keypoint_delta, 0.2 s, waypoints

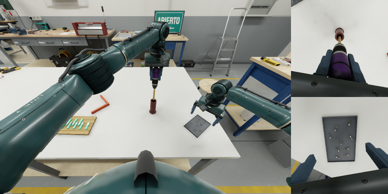R 325 466 345, 0 100 0, -74 0 68, 110. L 52 279 461, 0 100 1, -100 0 0, 32. Base. Head 0 42. Camera 554, 0 67 74, 100 0 0

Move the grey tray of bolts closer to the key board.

R503501500485500485516500514 L500499500532500499467500499 B500500500
